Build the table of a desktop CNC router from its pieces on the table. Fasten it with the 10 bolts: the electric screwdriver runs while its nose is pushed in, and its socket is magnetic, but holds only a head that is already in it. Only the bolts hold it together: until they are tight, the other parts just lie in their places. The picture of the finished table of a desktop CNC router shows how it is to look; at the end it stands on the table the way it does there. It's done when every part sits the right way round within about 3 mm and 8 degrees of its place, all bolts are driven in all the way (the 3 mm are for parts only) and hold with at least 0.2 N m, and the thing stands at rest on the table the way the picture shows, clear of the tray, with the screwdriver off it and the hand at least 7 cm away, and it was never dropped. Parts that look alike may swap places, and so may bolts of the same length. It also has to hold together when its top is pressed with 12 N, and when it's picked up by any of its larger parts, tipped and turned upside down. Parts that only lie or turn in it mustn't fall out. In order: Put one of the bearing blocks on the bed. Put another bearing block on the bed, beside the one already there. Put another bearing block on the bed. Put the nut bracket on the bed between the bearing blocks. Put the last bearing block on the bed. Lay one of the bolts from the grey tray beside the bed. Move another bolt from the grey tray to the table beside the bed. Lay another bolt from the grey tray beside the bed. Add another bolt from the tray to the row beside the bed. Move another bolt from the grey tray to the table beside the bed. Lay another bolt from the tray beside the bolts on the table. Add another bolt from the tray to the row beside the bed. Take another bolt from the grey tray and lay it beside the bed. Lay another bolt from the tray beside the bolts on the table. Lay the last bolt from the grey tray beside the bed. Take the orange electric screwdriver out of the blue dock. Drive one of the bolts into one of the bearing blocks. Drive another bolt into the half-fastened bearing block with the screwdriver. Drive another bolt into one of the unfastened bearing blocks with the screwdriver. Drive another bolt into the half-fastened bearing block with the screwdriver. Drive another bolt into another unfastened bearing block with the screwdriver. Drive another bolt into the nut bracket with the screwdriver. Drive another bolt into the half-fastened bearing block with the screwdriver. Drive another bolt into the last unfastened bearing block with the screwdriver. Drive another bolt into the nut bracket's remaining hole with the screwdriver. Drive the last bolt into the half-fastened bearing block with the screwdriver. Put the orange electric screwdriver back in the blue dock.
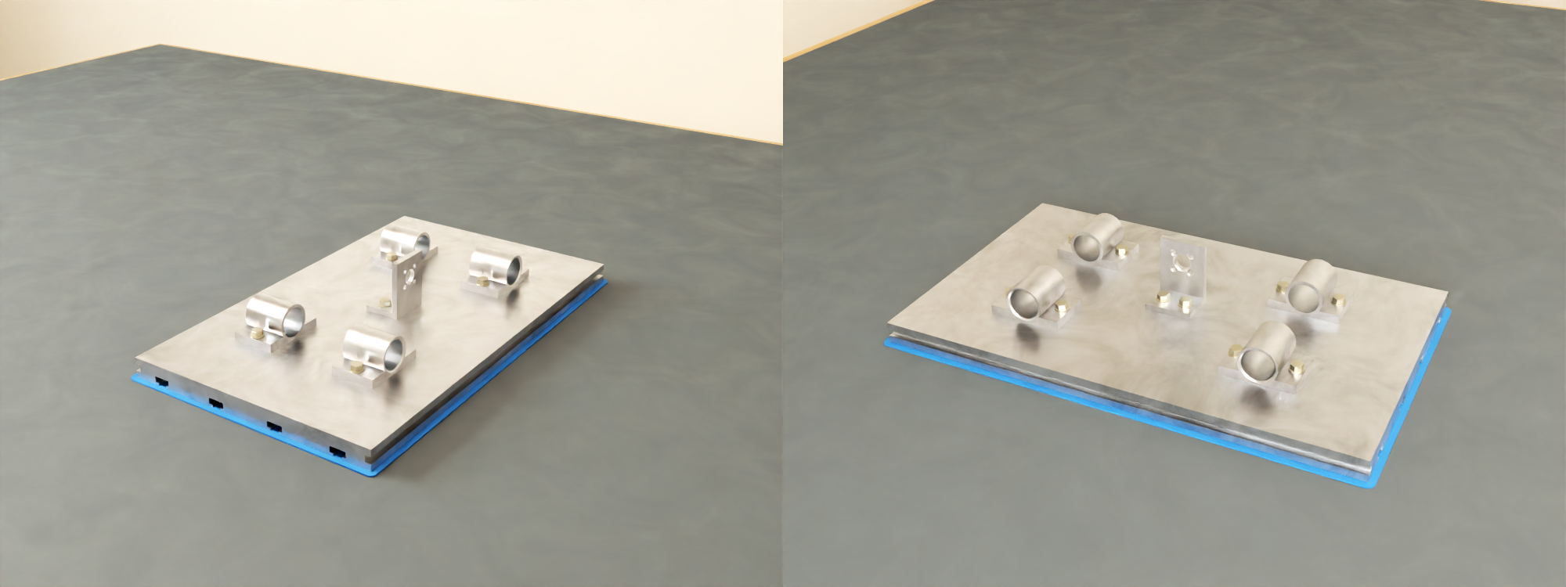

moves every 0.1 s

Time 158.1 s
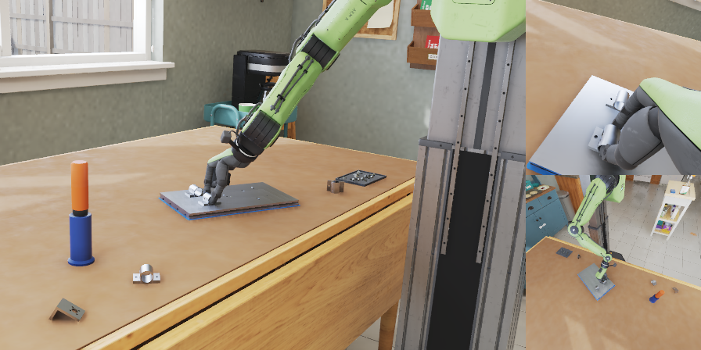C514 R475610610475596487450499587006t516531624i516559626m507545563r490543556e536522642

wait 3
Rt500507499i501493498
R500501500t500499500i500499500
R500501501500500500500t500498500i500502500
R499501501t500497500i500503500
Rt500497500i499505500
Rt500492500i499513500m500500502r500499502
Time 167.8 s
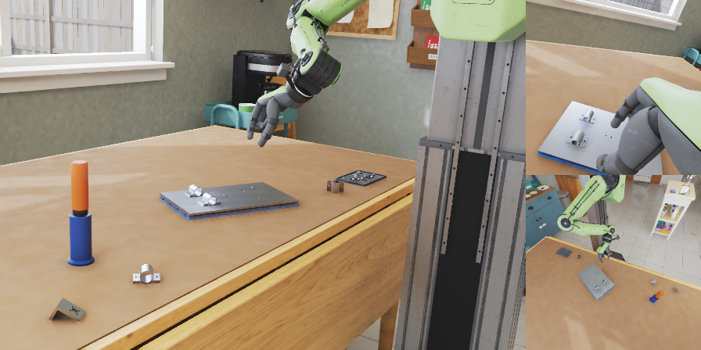C514 R501570601465593490455493589026t515519625i516575626m506544574r490540566e530504651

R500500500
hold
hold
B503500500
B509500500
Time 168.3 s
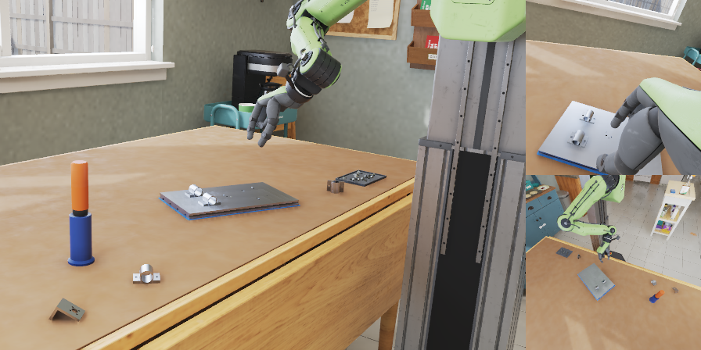C514 R501570600465593490455493589026t515519625i516575626m506544574r490540566e530504651

B519500500
B528500500
B537500499
B545500499
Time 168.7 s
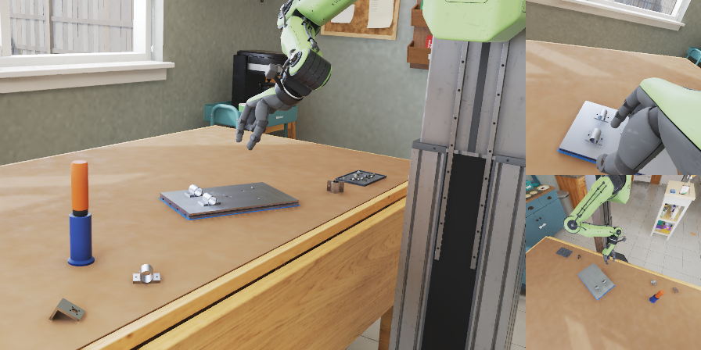C514 R494570589465593490455493589026t515519625i516575626m506544574r490540566e524504641

B553500499
B558500499
B563500499
B567500499
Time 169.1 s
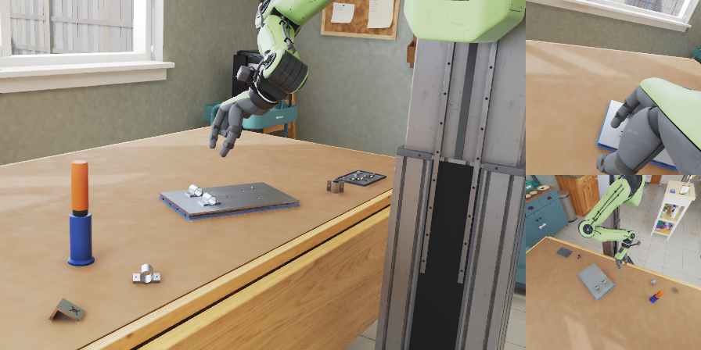C514 R480570568465593490456493589026t515519625i516575626m506544574r490540566e511504621

B569500499
B569500499
B569500499
B568500500
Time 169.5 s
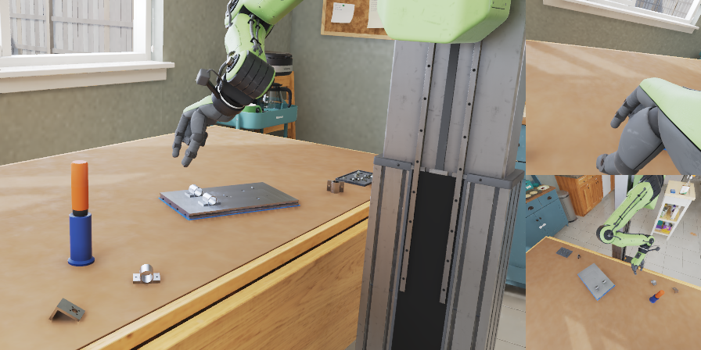C514 R463570543465593490456493589026t515519625i516575626m506544574r490540566e495504596

B565500500
B560500499
B554500499
B547500500
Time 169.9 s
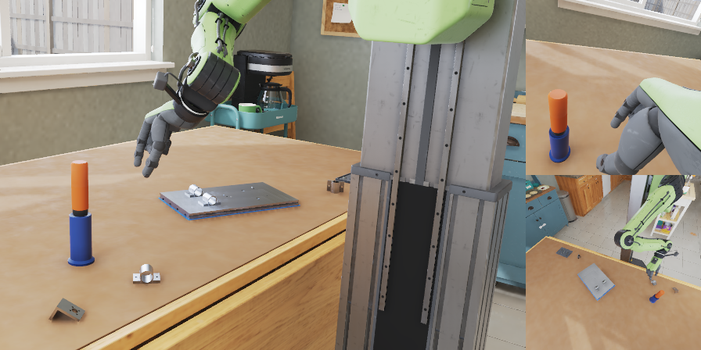C514 R449570522465593490456493590026t515519625i516575626m506544574r490540566e480504575

B540500500
B532500499
B523500499
B513500500
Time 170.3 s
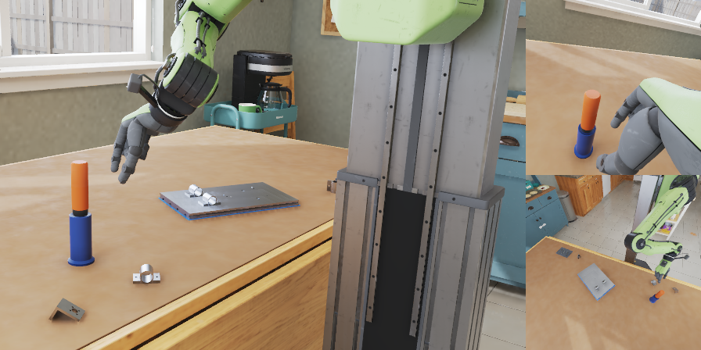C514 R442570511465593491456493590026t515519625i516575626m506544574r490540566e473504563

hold
hold
hold
hold
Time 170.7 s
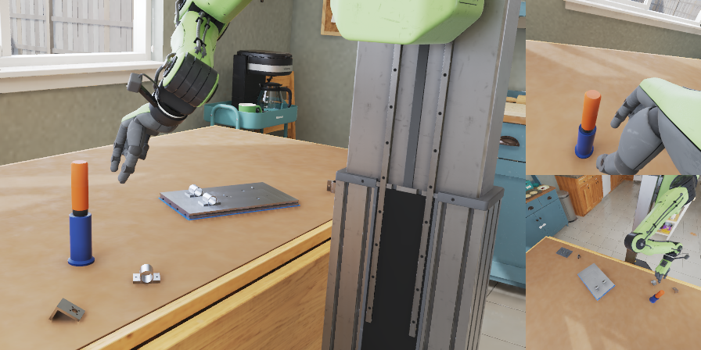C514 R443570512465593490456493590026t515519625i516575626m506544574r490540566e472504562

hold
hold
hold
hold
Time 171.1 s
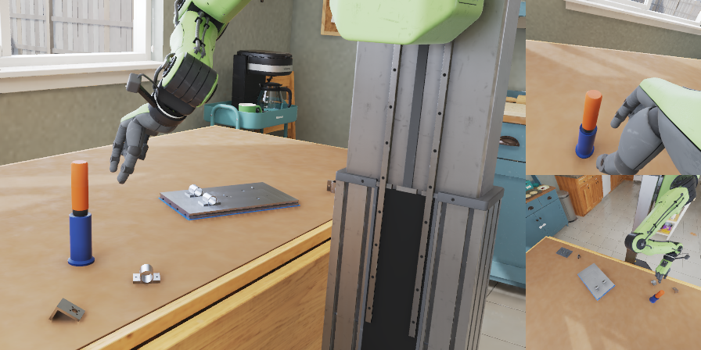C514 R443570512465593490456493590026t515519625i516575626m506544574r490540566e472504562

hold
hold
R500500500500500500500
hold
hold
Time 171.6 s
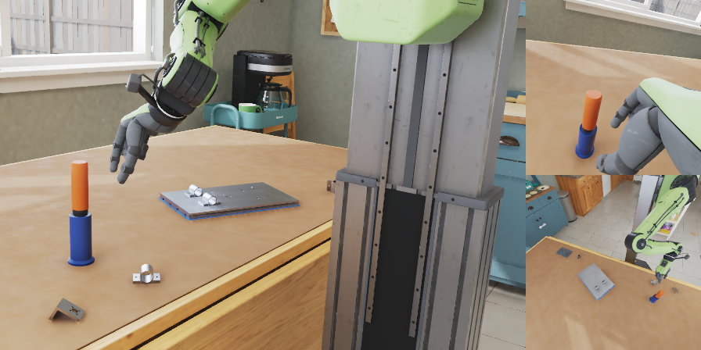C514 R443570512465593490456493590026t515519625i516575626m506544574r490540566e472504562

R500502500500501500500
R500508502501503499500
R500515503502505497500
R501521504502507496500
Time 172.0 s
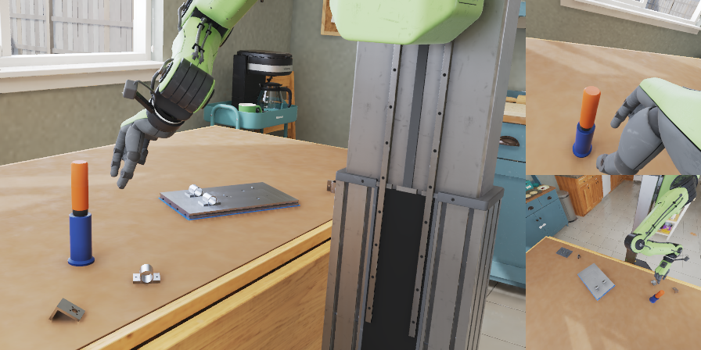C514 R442574513467594493460492591026t515519625i516575626m506544574r490540566e475508561

R503526503502508495500
R507531500502509493500
R510534496501509491500
R512534492501508490500
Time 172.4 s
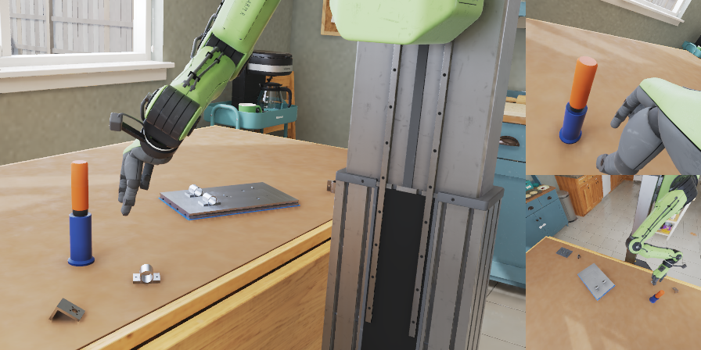C514 R445587513476597500471493596026t515519625i516575626m506544574r490540566e485522556

R513532490500506490500
R515529489499505490500
R515524489499504491500
R513520488499503492500
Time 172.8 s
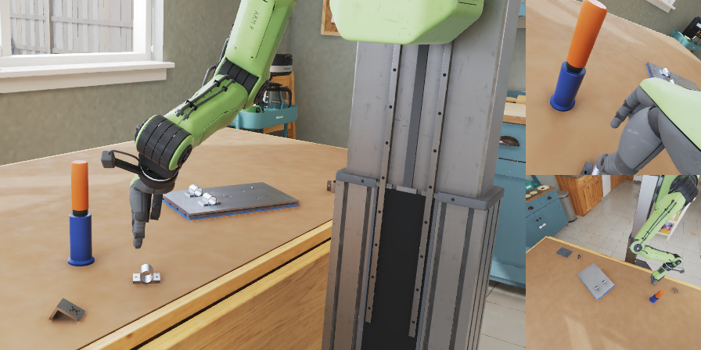C514 R452599509490600501478496598026t515519625i516575626m506544574r490540566e493533547

R512516488499502493500
R510513489499501494500
R508510492499501496500
R504506495
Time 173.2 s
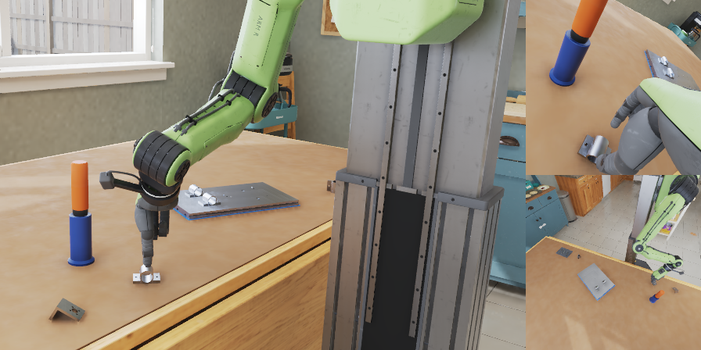C514 R456605505499600501480499598026t515519625i516575626m506544574r490540566e497538541

hold
R501500500500500500500
hold
hold
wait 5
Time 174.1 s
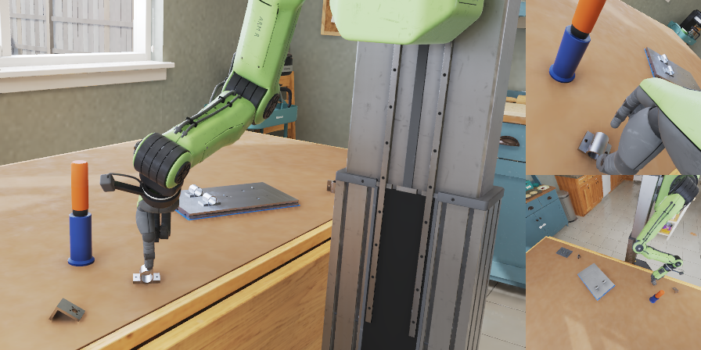C514 R457606505499600500481500598026t515519625i516575626m506544574r490540566e497538541

R500504500
R500508500499500499500
R500510499
R499511500499500499500
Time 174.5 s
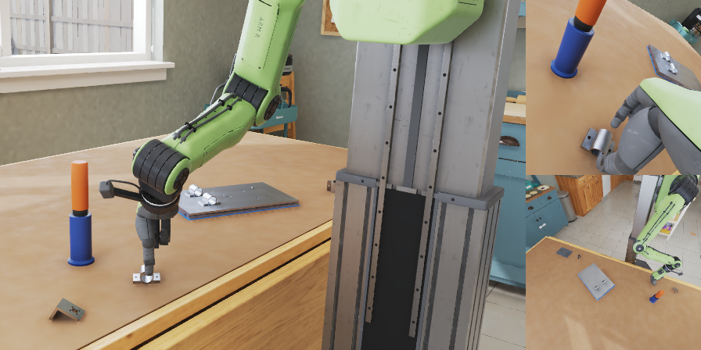C514 R457609504501600499481501598026t515519625i516575626m506544574r490540566e498539540

R499510499
R499508500499500499500
R499506499
R500505500
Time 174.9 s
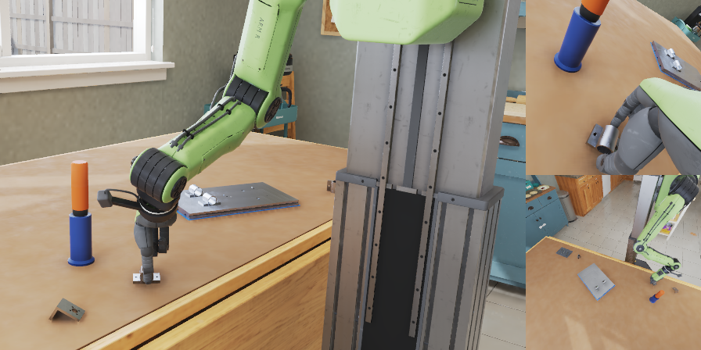C514 R456613504502600498480502598026t515519625i516575626m506544574r490540566e498540539

R500504500
R500503500
hold
hold
R501500500t500504500i500496500
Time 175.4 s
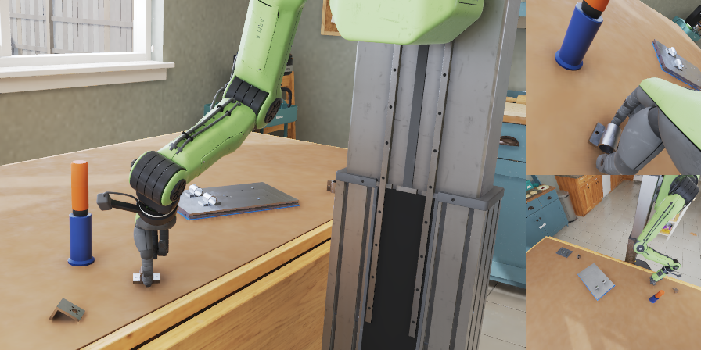C514 R456614504502600498481502598026t515519625i516575626m506544574r490540566e498540538

Rt500506500i500494500
Rt500506500
Rt500505500i500494500
Rt500505500i500494500
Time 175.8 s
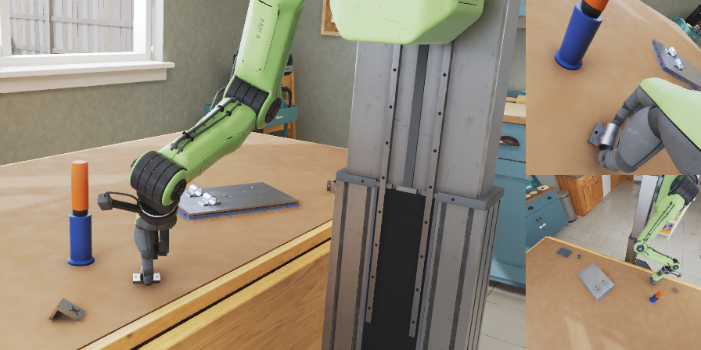C514 R457614504502600498481502598017t515524625i516569626m506544574r490540566e498540539

Rt500505500i500494500
Rt500505500i500494500
Rt500505500i500494500
Rt499500500i500493500
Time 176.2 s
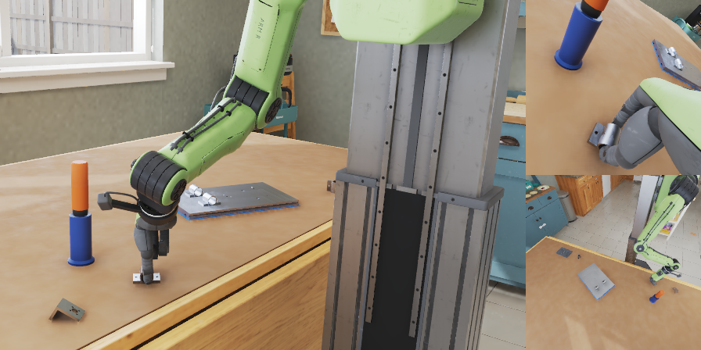C514 R457614504502600498481502598009t515529625i516563626m506544574r490540566e498540539

Ri501492499
Rt500506498i501493498
Rt501514496i501490496m500500497r500500498
Rt502520494i502487495r500500497
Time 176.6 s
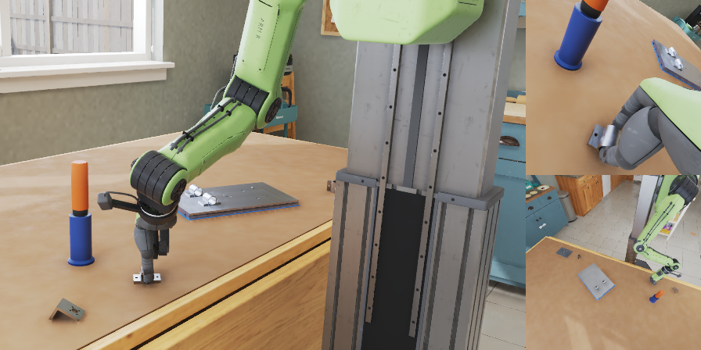C514 R457614504502600498481502598007t515530624i516560626m506544574r490540566e498540539

Rt501517495i502486495m500500497
Rt501514496i503485494m500500497r500500497
Rm500500497r500500497
Rm500500497
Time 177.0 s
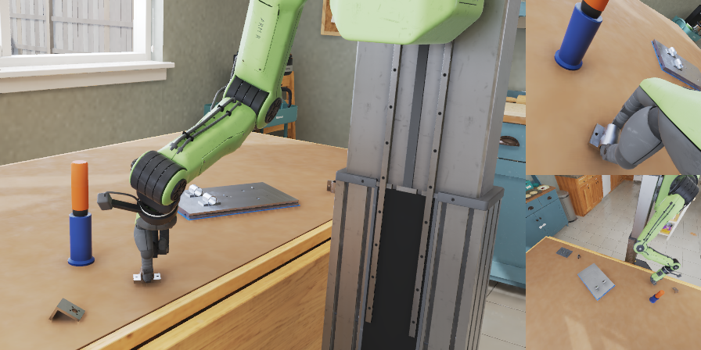C514 R457613504502600498481502598005t516532624i516560626m506544570r490541562e498540539

Rm500500497r500500497
Rm500500497
Rm500500497r500501497
Rm500500497
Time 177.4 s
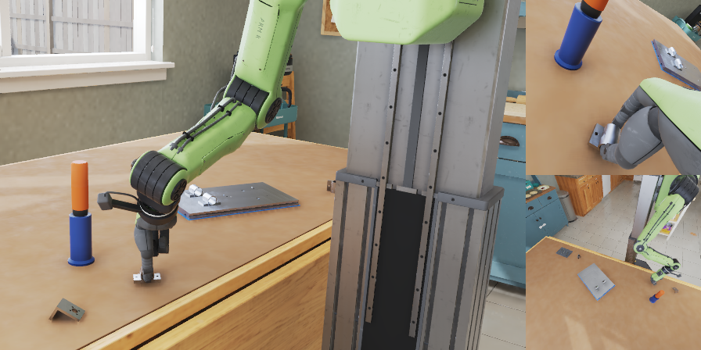C514 R457613504502600498481502598005t516533624i516561626m506544566r490541558e498540539

R500500500m500500497r500501498
R499496502t500512497m500501498r500501499
R499491505501499501500r500501499
R498487510502498502500r500501499
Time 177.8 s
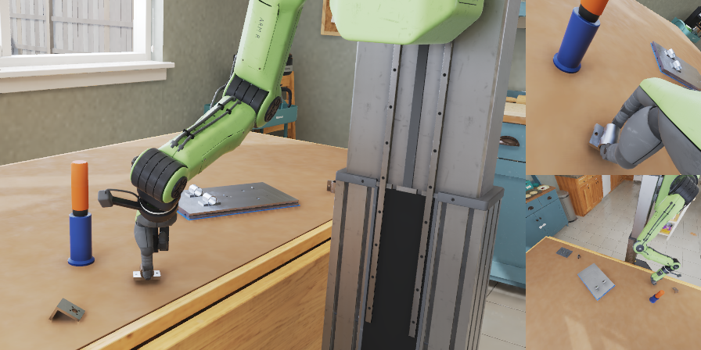C514 R456612505501600499480501598005t516533624i516561626m506545563r490542556e498539540

R497485516503497503500
R495483523503495504500
R494482527504494505500
R494482527504493504500
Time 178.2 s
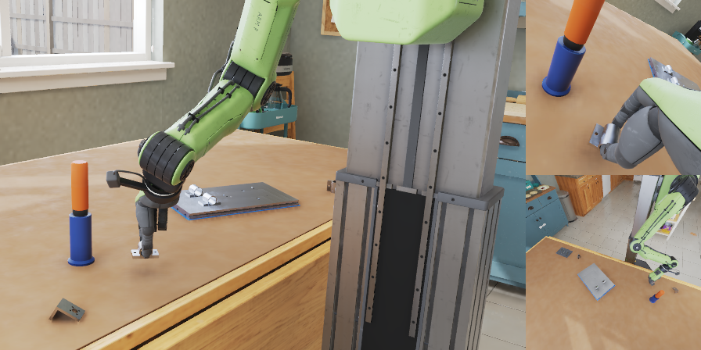C514 R454605514495600503474496596005t516533624i516561626m506545563r490543556e495532549

R495483524503493503500
R496484520503493503500
R497485516503494502500
R499491510502496501500
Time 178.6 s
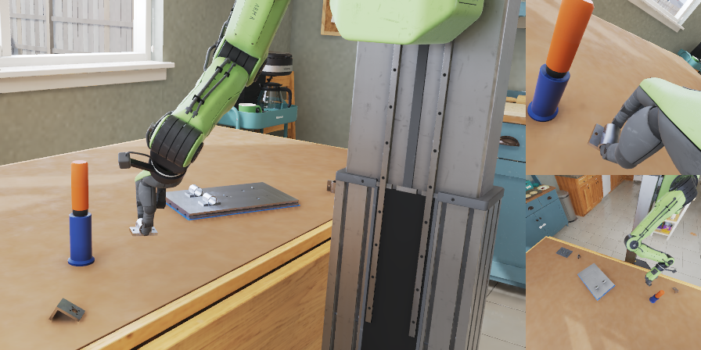C514 R452598523490599507464490593005t516533624i516561626m506545563r490543556e491522558

R500497504
hold
hold
hold
hold
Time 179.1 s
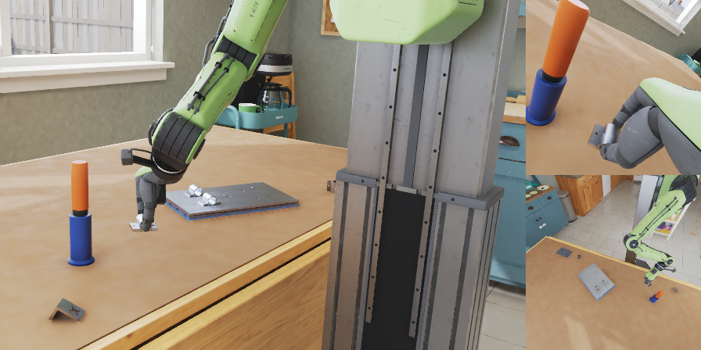C514 R452597524490599507463489592005t516533624i516561626m506545563r490543556e490521559

Ri502484494 B496500500
B488500500
B478500500
B469500500
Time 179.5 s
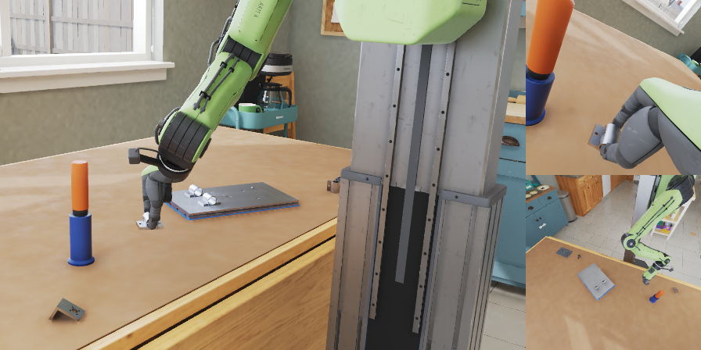C514 R455597529490599508463489592005t516533624i516561626m506545563r490543556e493521563

B460500500
B453500501
R500499500 B446500501
B440500501
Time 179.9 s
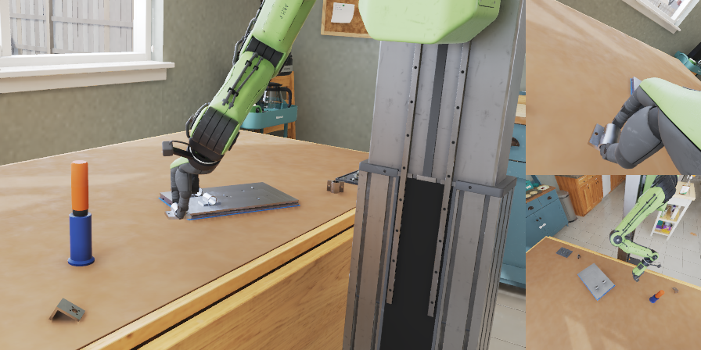C514 R467597547490599508463489592005t516533624i516561626m506545563r490543556e504521579

B436500500
R501500501 B433500500
Ri502483494 B430500500
B429500501
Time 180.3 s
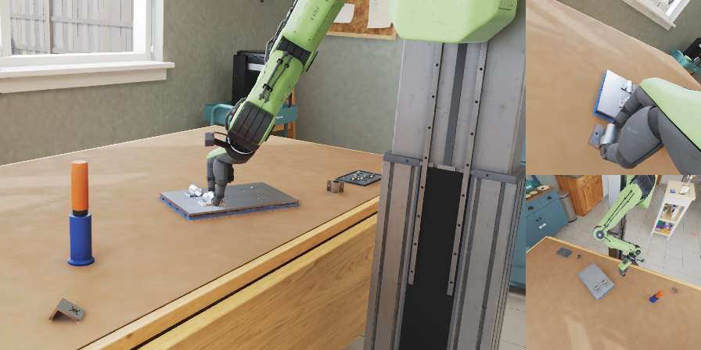C514 R483597572490599507463489592005t516533624i515561626m506545563r490543556e519521603

B431500501
B433500500
B436500500
B441500500
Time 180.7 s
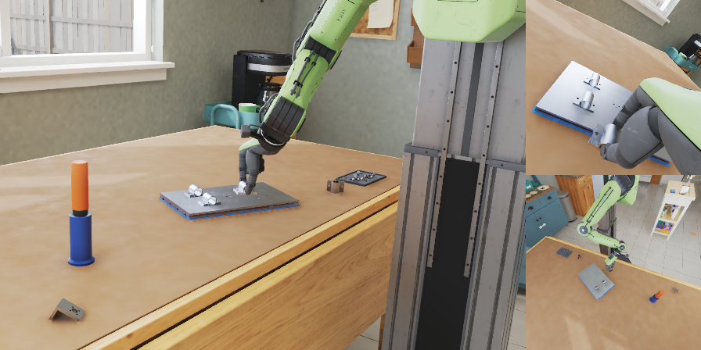C514 R497597593490599507463489592005t516533624i515561626m506545563r490543556e535521627

B447500501
B454500500
R499500499500500500500 B461500500
B469500500
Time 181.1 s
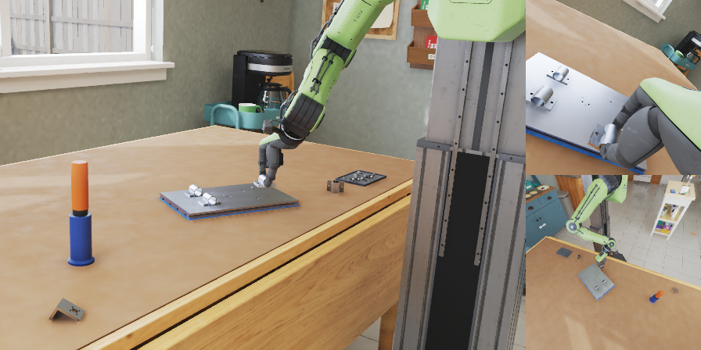C514 R509597611490599507463490592005t516533624i515561626m506545563r490543556e546521645

B479500500
B488500500
hold
hold
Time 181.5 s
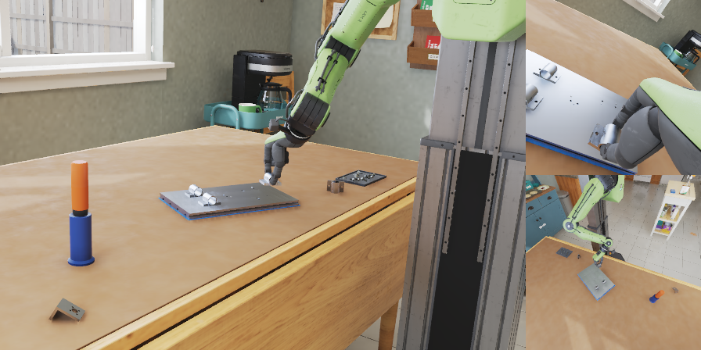C514 R511597615490599507463490592005t516533624i515561626m506545563r490543556e550520650

R500500499
Rt499512497
hold
hold
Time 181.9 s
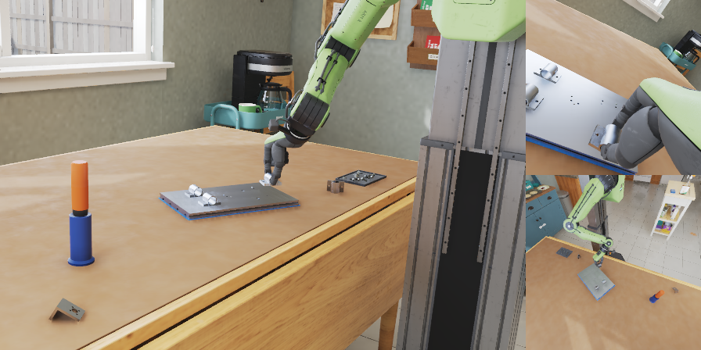C514 R511597615490599507463490592005t515533624i516560625m506545563r490543556e550521650

hold
hold
Rt502512496
hold
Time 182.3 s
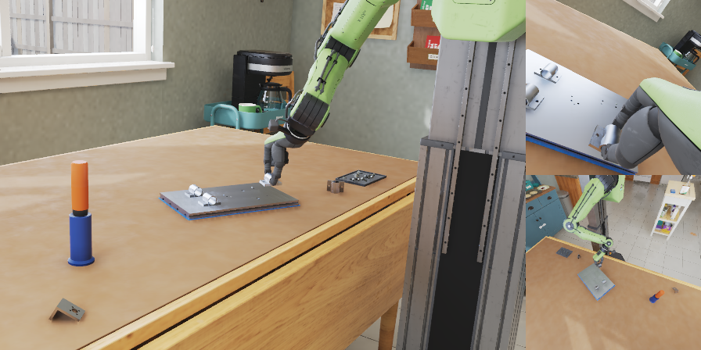C514 R511597615490599507463490592005t515533624i516560625m506545563r490543556e550521650

hold
Rt501512497
hold
R499502502500499500500
R497506508500497499500
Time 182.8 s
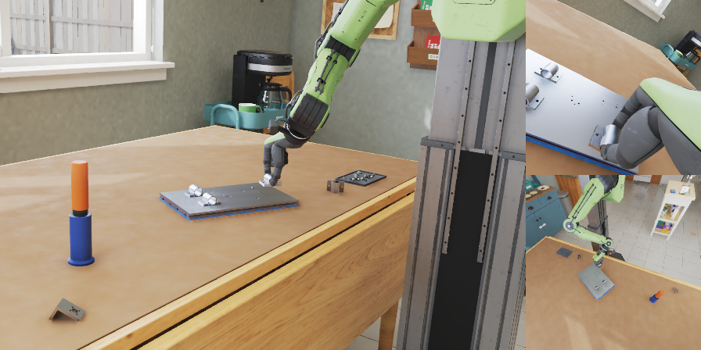C514 R511598616490599507462490592005t515532624i516560625m506545563r490543556e550520650

R496510514500495499500
R495513517500494498500
R494513518500494498500
R495512518500494498500
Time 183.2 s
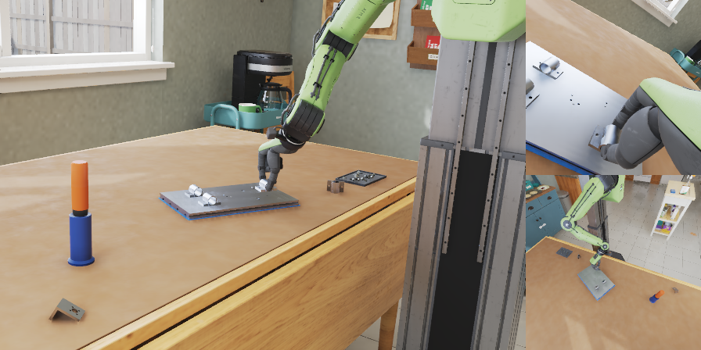C514 R508603623492599506454491588005t515532624i516560625m506545563r490543556e549517652

R496510517500494498500
R497508516500495498500
R498505512499496499500
R500502506
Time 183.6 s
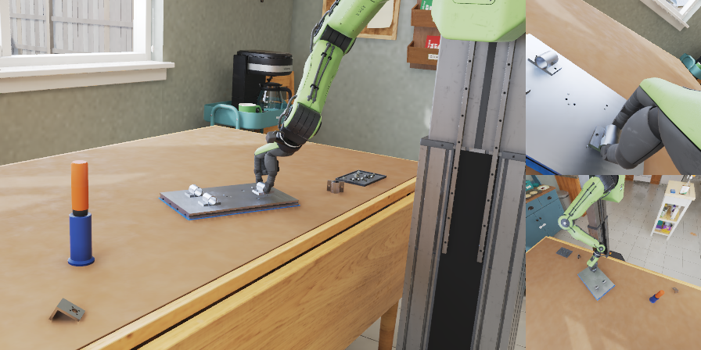C514 R507607629494600505447492585005t515532624i516560625m506545563r490543556e547513655

R500500501
hold
hold
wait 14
R500501500499501500500
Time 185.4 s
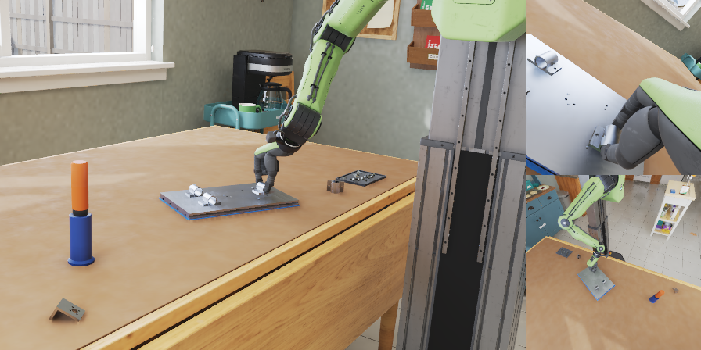C514 R507607629494600505447492585005t515532624i516560625m506545563r490543556e547512655

R501503499498502501500
R501504499497503502500
R500504499498503501500
R500503499
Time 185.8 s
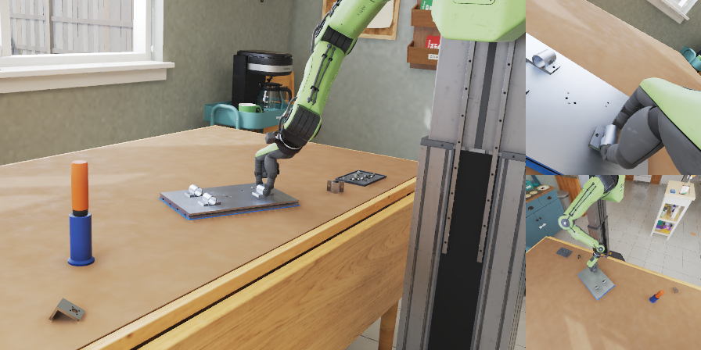C514 R507608628492600502450494587005t515532624i516560625m506545563r490543556e548513655

R500502499t502512497
R500502500
R500502500
R501502500
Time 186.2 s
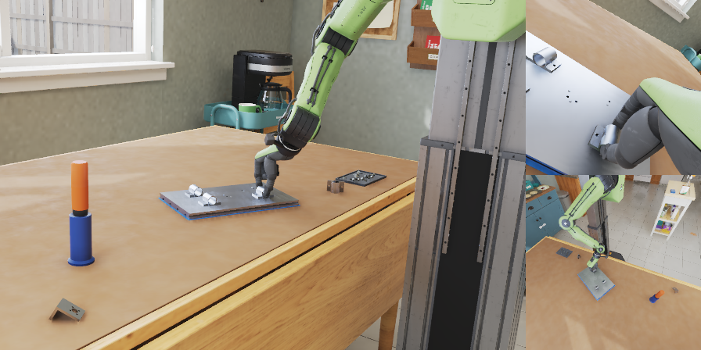C514 R507609628493600502451495587005t516532624i516559625m506545563r490543556e549514654

R501502500t501512497
R500502500500500500500
R499502499
R500502499
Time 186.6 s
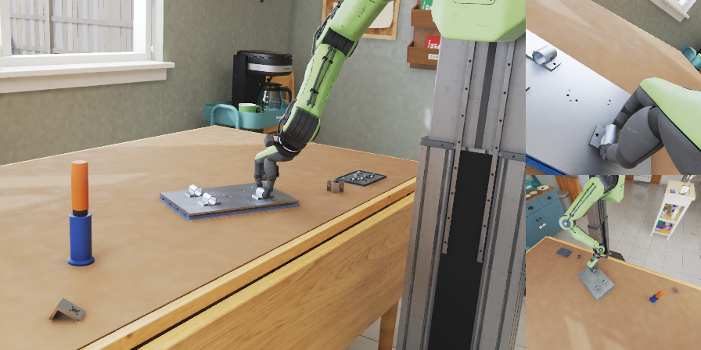C514 R507610628493600502451495587005t516532624i516560625m506545563r490543556e549515654

hold
hold
hold
hold
hold
hold
hold
hold
Rt501512497
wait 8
Rt500507498i501490497
R500501499t500501500i500498500
Rt500499500i500501500
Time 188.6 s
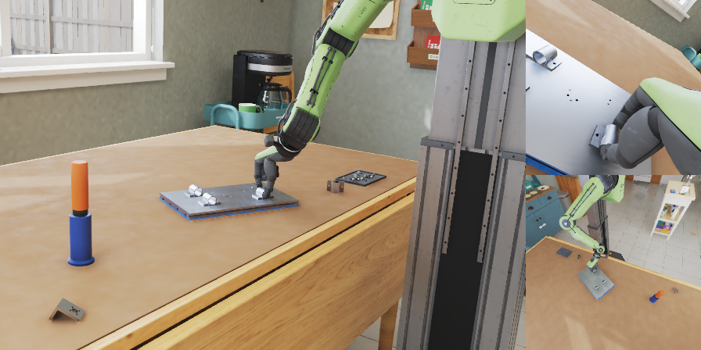C514 R507610628493600502451495587005t516533624i516559625m507545563r490543556e549515654

R500500499500500500500t500497500i499504500
R500500499t500494500i499506500
Rt500487500i500512500m500499504r500499504
Rt500482500i500518500m500500506r500498506
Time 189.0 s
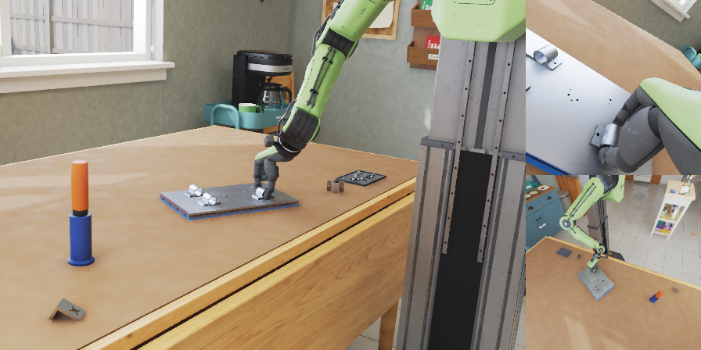C514 R507610628493600502451495587017t516525624i515569625m506545565r490542558e549515654

Rt500479500i500517500m500500506r500497507
Rt500480500m500500506r500499505
Rt499484500m500499505r500500504
Rm500499504r500500503
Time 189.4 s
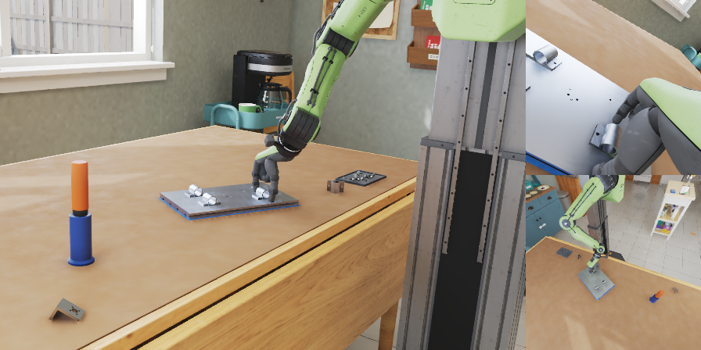C514 R507610628493600502451495587043t515506624i515583625m506544573r490540564e549515654

hold
R499499501
R499495501501500501500t499497500
R499489501t499499500
